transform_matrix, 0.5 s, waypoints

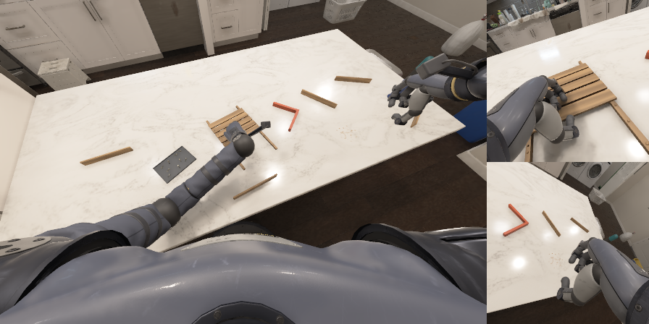R 419 -401 275, 0 0 -100, 98 -21 0, 17, tips 17 25 107, 17 69 108, 7 44 74, -10 40 66, -21 39 59. L 557 -6 12, 35 -22 -91, -82 -55 -18, 17, tips 17 -24 106, 17 -69 108, 7 -43 74, -10 -40 66, -21 -39 60. Base. Camera 114 -2 596, 46 -1 -89, -2 -100 0
right matrix: 0.209 0.978 0.001 0.419 0.978 -0.209 -0.005 -0.401 -0.004 0.002 -1.000 0.275; gripper: 0.017; thumb: 0.017 0.025 0.107; index: 0.017 0.069 0.108; middle: 0.007 0.044 0.074; ring: -0.010 0.040 0.066; little: -0.021 0.039 0.059
left matrix: 0.463 -0.816 0.347 0.557 -0.805 -0.551 -0.222 -0.006 0.372 -0.177 -0.911 0.012; gripper: 0.017; thumb: 0.017 -0.024 0.106; index: 0.017 -0.069 0.108; middle: 0.007 -0.043 0.074; ring: -0.010 -0.040 0.066; little: -0.021 -0.039 0.060
base: 0.000 0.000 0.000

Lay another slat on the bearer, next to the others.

right thumb: 0.017 0.024 0.107
left matrix: 0.476 -0.821 0.314 0.554 -0.795 -0.555 -0.245 -0.005 0.375 -0.134 -0.917 0.034; thumb: 0.017 -0.026 0.106; middle: 0.007 -0.043 0.075
